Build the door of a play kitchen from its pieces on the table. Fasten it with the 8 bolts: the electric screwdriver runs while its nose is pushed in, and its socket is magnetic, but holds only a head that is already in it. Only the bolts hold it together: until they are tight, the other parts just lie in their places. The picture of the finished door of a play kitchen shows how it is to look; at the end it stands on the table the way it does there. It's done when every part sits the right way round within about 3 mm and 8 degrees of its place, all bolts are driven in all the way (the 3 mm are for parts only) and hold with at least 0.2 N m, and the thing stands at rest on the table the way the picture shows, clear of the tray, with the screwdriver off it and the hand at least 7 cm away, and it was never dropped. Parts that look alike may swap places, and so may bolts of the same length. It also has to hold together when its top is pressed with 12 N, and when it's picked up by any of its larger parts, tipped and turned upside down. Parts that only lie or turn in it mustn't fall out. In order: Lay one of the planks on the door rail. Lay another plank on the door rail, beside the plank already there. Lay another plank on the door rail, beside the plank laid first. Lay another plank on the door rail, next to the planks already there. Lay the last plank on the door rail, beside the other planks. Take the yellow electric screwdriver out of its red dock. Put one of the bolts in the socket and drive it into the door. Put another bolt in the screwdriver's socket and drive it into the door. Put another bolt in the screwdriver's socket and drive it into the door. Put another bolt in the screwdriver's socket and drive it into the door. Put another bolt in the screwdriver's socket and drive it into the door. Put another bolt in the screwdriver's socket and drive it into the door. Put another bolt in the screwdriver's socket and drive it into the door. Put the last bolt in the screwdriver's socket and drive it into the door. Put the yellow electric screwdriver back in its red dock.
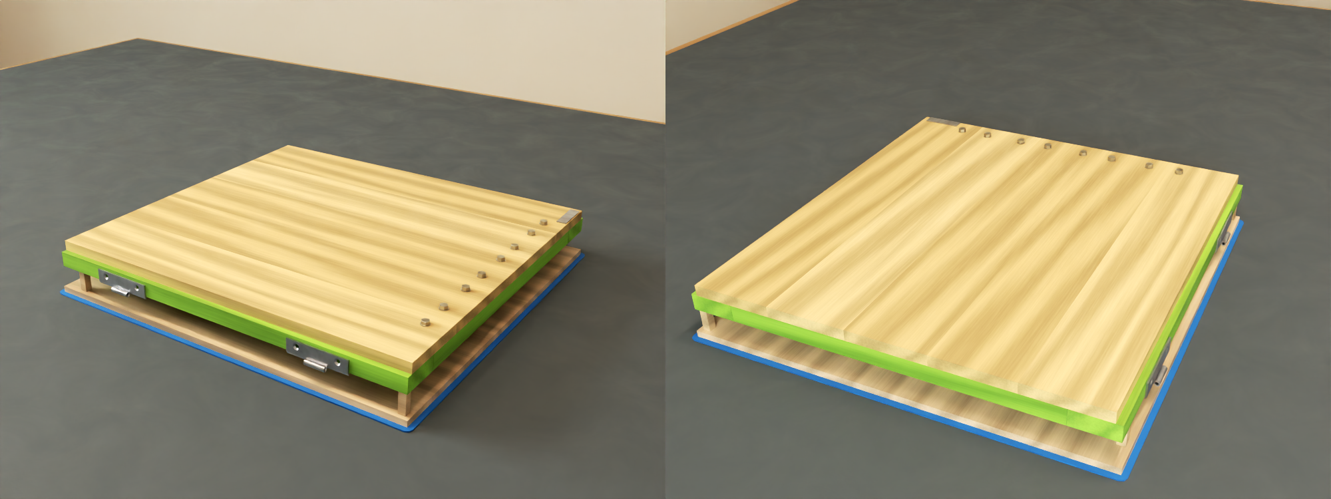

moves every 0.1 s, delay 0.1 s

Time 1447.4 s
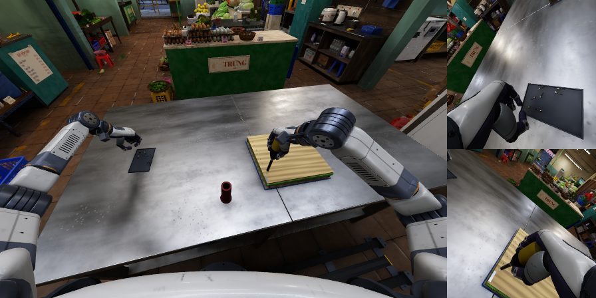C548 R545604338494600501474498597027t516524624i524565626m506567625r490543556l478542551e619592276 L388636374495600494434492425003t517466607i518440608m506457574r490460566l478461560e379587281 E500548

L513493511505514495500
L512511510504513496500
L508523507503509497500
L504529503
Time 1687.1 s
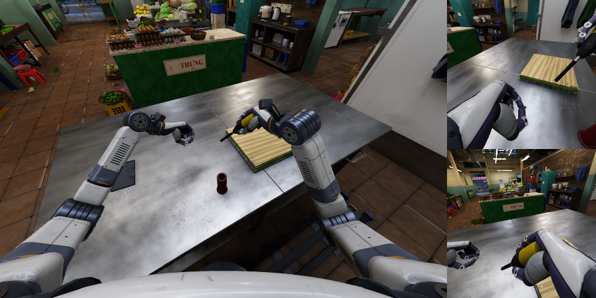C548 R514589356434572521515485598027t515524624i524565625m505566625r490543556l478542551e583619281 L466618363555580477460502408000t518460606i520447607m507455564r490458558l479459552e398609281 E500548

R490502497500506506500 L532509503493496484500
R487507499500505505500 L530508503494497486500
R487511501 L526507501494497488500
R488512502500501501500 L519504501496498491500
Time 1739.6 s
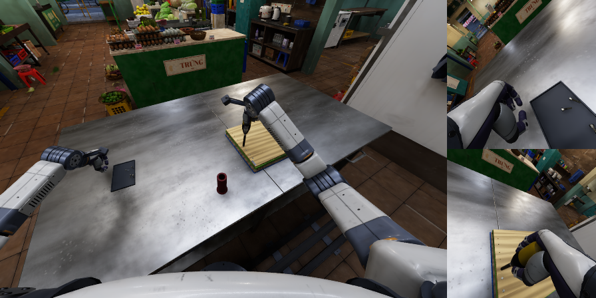C548 R523608378495600502518498598027t515524624i524565625m506567625r490543556l478542551e574601302 L363645350500600500537500407003t518466606i518440608m506456574r490459566l478461560e368594244 E500548

R500500504
R500501502
R498500495
R500500495
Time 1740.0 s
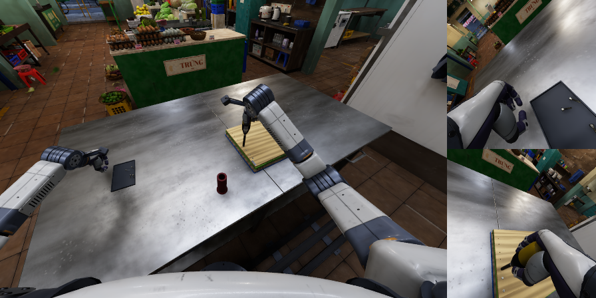C548 R523608378495600502518499598027t515524624i524565625m506567625r490543556l478542551e574601303 L363645350500600500537500407003t518466606i518440608m506456574r490459566l478461560e368594244 E500548

R502500500
R502500502
hold
hold
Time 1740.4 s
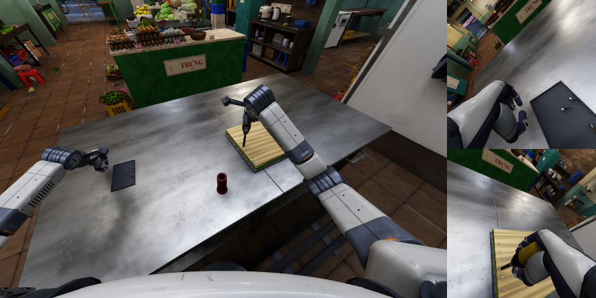C548 R524608378495600502518498598027t515524624i524565625m506567625r490543556l478542551e574601303 L363645350500600500537500407003t518466606i518440608m506456574r490459566l478461560e368594244 E500548

hold
Rt503529490
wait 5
Re461526489
hold
hold
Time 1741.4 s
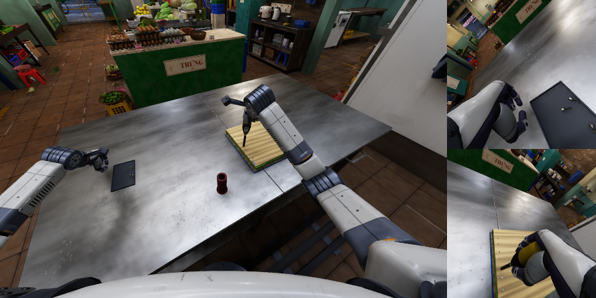C548 R523608378494600502517499598027t515524624i524565625m506567625r490543556l478542551e564608300 L363644350500600500537500407003t518466606i518440608m506456574r490459566l478461560e368594244 E500548

R501499500
hold
hold
hold
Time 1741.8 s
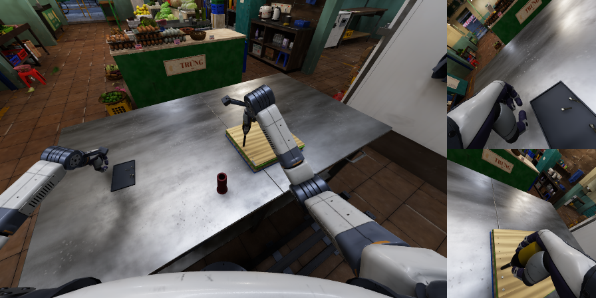C548 R524608378495600502518499598027t515524624i524565625m506567625r490543556l478542551e564608300 L363645350500600500537500407003t518466606i518440608m506456574r490459566l478461560e368594244 E500548

hold
hold
hold
Rt503529490
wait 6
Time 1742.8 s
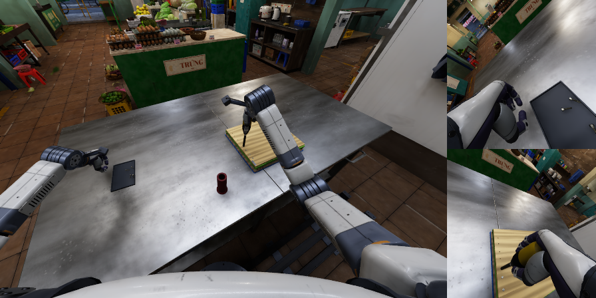C548 R524608378495600502518499598027t516524624i524565625m506567625r490543556l478542551e565608300 L363645350500600500537500407003t518466606i518440608m506456574r490459566l478461560e368594244 E500548

hold
hold
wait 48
R500500500
R500502500
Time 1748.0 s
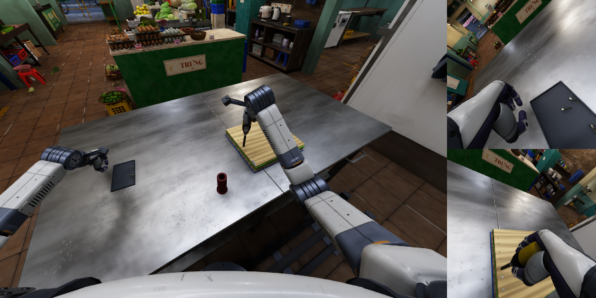C548 R524608378495600502518499598027t516524624i524565625m506567625r490543556l478542551e565608300 L363645350500600500537500407003t518466606i518440608m506456574r490459566l478461560e368594244 E500548

R500503500
R500504500
R500505500
R500505500
R500505500
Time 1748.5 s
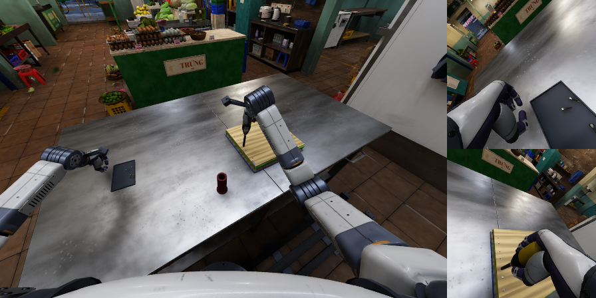C548 R524609378495600503518498598027t516524624i524565625m506567625r490543556l478542551e565608300 L363645350500600500537500407003t518466606i518440608m506456574r490459566l478461560e368594244 E500548

R500505500
R500506500
hold
hold
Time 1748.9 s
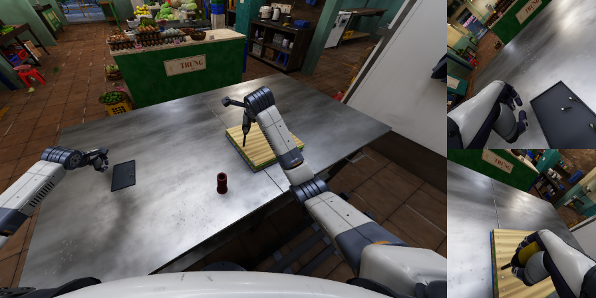C548 R524609378495600503518498598027t516524624i524565625m506567625r490543556l478542551e565608300 L363645350500600500537500407003t518466606i518440608m506456574r490459566l478461560e368594245 E500548

R501506500
hold
hold
R500506501
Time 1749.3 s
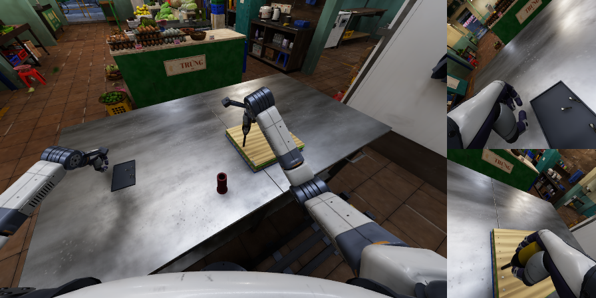C548 R524609378495600503518498598027t516524624i524565625m506567625r490543556l478542551e565608300 L363645350500600500537500407003t518466606i518440608m506456574r490459566l478461560e368594245 E500548

hold
hold
hold
R500506500
